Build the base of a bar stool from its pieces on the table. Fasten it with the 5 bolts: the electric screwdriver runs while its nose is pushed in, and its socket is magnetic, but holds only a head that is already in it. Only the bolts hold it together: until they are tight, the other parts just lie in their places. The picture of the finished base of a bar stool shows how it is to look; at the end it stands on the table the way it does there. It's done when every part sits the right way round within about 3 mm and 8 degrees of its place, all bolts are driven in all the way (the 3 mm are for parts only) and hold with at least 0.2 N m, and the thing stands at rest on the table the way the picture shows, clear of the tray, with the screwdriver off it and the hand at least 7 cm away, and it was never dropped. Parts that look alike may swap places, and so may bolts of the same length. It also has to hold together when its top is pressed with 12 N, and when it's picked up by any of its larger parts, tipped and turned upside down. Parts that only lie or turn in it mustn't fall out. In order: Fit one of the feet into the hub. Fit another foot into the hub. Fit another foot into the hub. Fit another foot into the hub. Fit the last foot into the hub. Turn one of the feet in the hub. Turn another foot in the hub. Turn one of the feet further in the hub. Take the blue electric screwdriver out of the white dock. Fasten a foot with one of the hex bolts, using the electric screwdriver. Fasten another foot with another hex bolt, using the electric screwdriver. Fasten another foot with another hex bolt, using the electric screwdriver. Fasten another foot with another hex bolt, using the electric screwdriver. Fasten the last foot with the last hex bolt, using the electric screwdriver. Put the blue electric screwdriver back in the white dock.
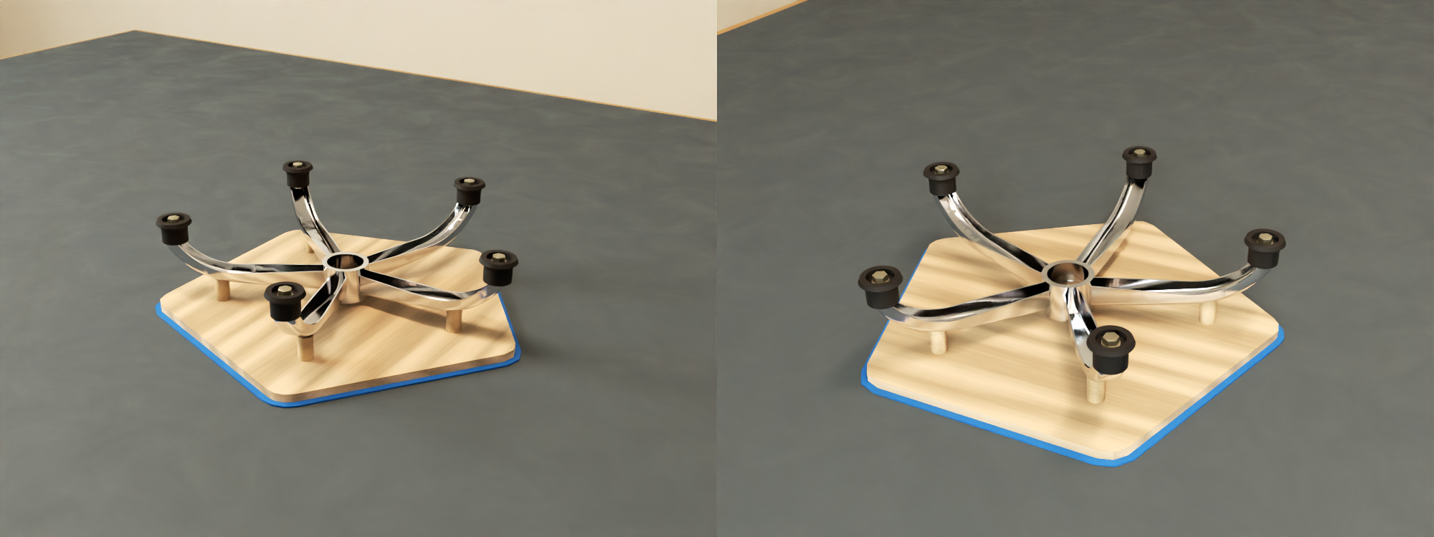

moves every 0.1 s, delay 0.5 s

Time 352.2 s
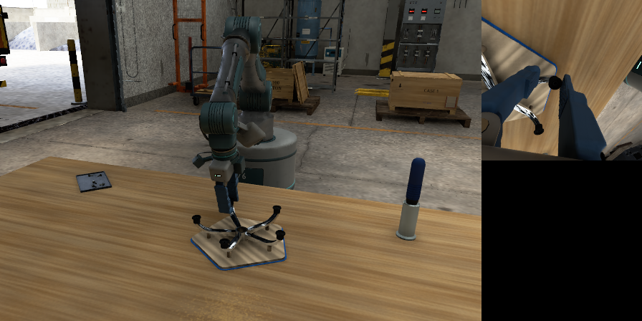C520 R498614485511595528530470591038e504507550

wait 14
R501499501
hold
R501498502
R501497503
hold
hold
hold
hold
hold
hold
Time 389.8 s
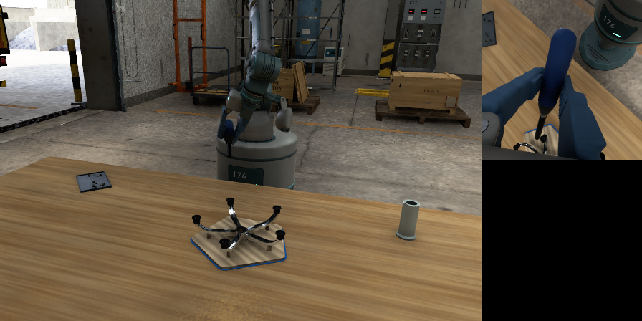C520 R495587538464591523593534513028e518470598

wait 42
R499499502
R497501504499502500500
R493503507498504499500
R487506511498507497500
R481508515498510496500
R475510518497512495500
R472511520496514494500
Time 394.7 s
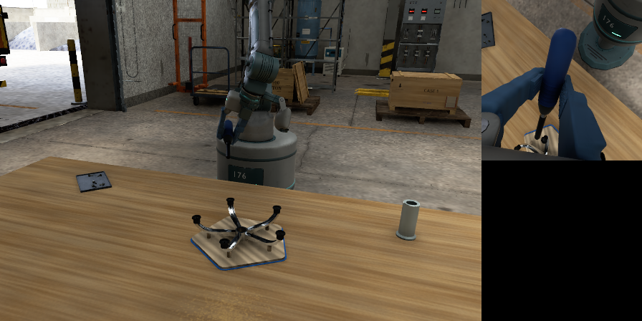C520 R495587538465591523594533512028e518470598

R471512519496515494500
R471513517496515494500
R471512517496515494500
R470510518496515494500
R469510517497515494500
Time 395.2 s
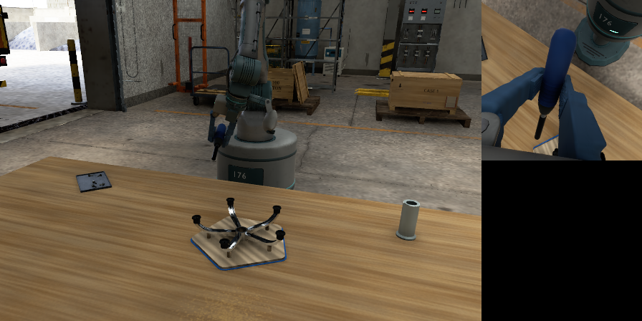C520 R486592544474593524596527497028e513470600

R468510516497515495500
R467510514497515495500
R468510513497515494500
R467509511497515494500
R467508511496515495500
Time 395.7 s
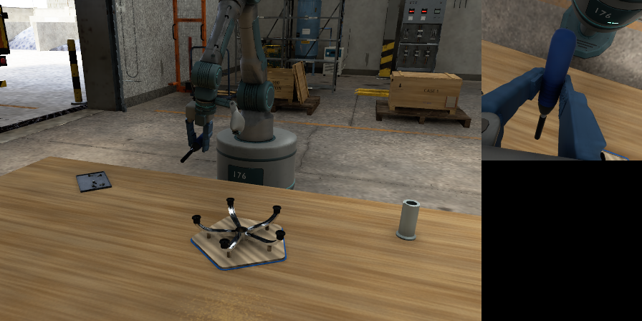C520 R470600553494597522594513467028e504470601

R466507511496515495500
R465507511497515495500
R464507511497515494500
R465506511497515494500
R464505510496515494500
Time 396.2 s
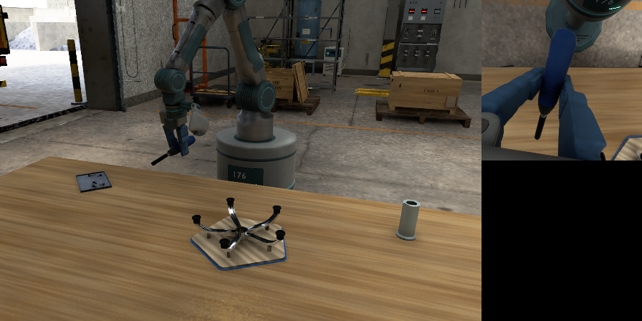C520 R453606561512598515581499441028e489474600

R464505509497514495500
R468506507497512496500
R475507504498510496500
R484510503499507498500
R491511502499504499500
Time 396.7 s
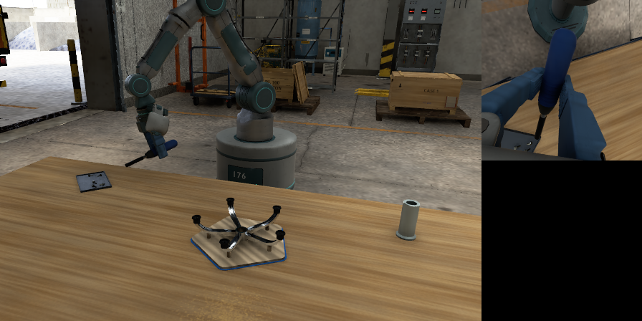C520 R433611567527596503560485421028e472481601

R497508502
R501504501
R502500500
hold
hold
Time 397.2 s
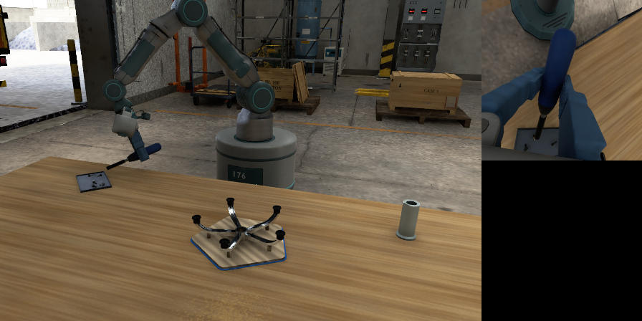C520 R417616570535593491540477411028e458489604

hold
hold
hold
hold
hold
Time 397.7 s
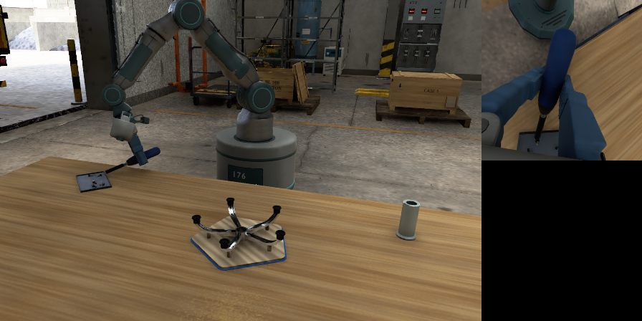C520 R417619570535593490539476411028e456491603

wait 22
R500499501
R499500501500499500500
R498501501500497500500
R497502500500497500500
R497502500501497500500
R497502501501497499500
R497502501501497498500
R499501501501498498500
R500500501
R500500500
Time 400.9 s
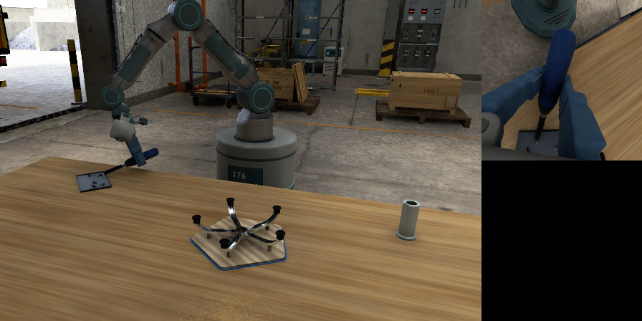C520 R415620570534594491543476413028e455492603

R500499500
R501499499
hold
R501500500
hold
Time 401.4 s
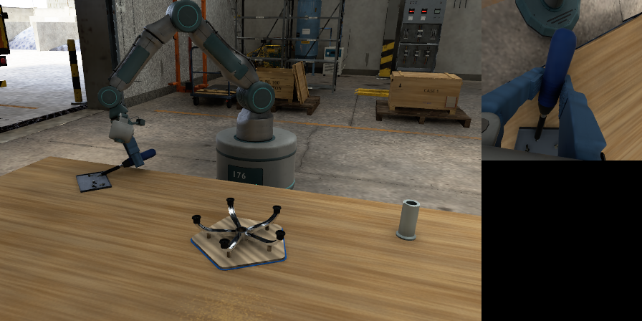C520 R413620570534594493546477414028e453493602

hold
hold
hold
hold
hold
hold
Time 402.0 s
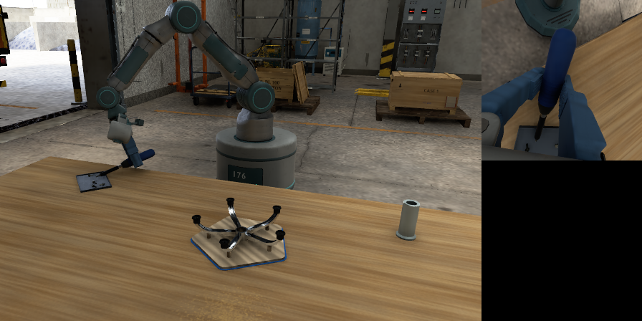C520 R412621569534594493546477414028e453494602

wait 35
R501497500501500498500
R500495500502501496500
R499494499503501496500
R500494498502500496500
R500494498502500497500
R500494499502501497500
R499494499502501497500
R499494499502500497500
R499494498502500497500
R499495498501501497500
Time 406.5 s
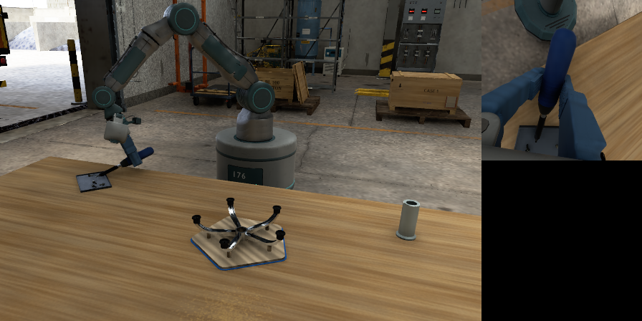C520 R412619568539592495544477413028e451496601

R498495499501501497500
R499495500502501497500
R500496499
hold
hold
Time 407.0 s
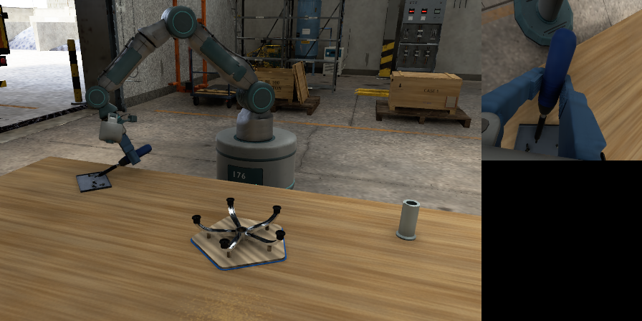C520 R411617567544590498542478412028e449498600

R501498501
hold
hold
hold
hold
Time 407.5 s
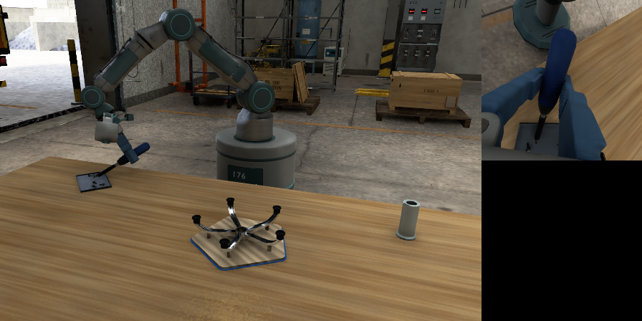C520 R410616567547588499540478411028e448500599

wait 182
R501499501
R501501503499499501500
R502503504499499502500
R502503503499499502500
R502502502499499502500
R501502501499499502500
R501503501499499502500
R501503502499499502500
R502503503499499501500
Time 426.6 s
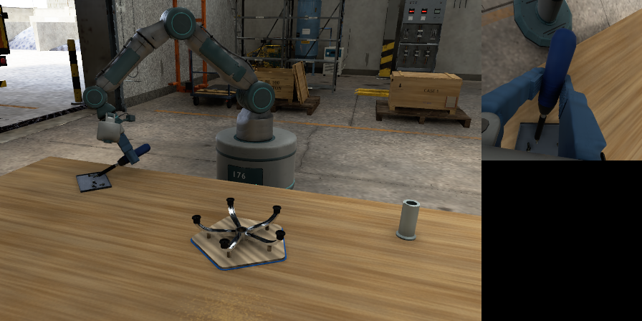C520 R410617568544590498542478412028e449499599

R502502502499499501500
R502502502499499501500
R502502502499498501500
R501502502499498501500
hold
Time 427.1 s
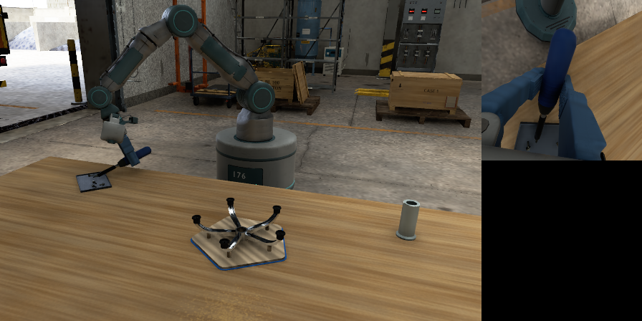C520 R410619568539592496545477413028e450497600

hold
R502499501501500499500
hold
hold
hold
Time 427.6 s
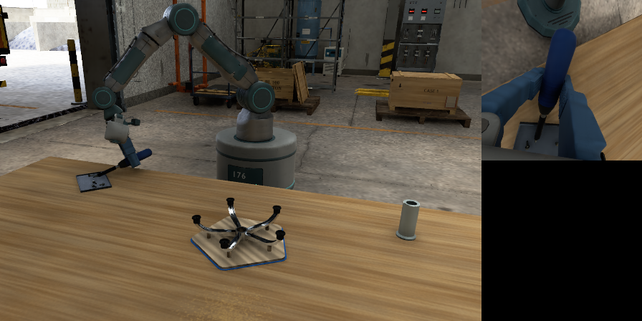C520 R410620569536593494548476415028e451496601

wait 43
R501499501
R500499501
R499498501
R499498501
R499499500
R500499500
R501498500
hold
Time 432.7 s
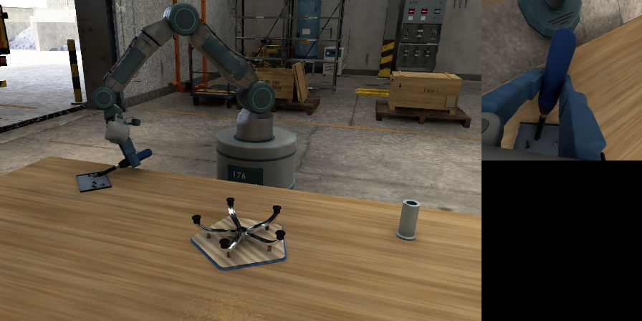C520 R410620569535593494548477415028e451496601

hold
hold
hold
hold
hold
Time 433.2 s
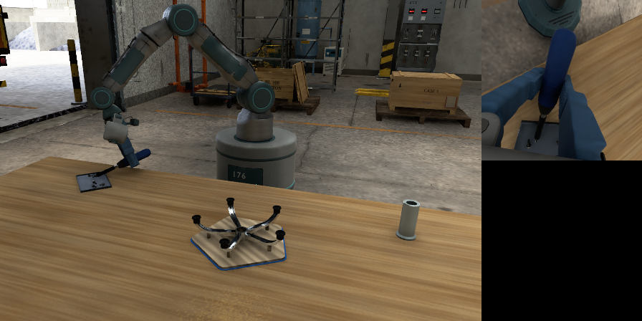C520 R409620569536593494548477415028e451496601

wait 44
R501498500501500499500
R499497500502500498500
R498496499502500497500
R499496500502500496500
R500496500502500496500
R499495499503500496500
R499495499503500496500
R500495499502500496500
R500494500502500496500
